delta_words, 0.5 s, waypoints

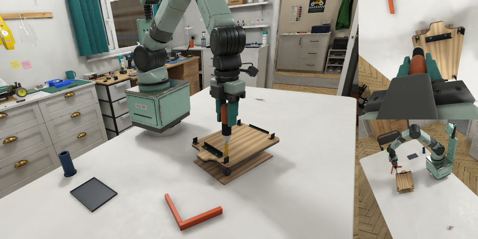R 121 280 596, 0 100 0, -55 0 83, 34. Camera 517, -3 41 91, 100 8 0

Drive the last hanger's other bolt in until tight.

R up 3 tipaway 0 close 10
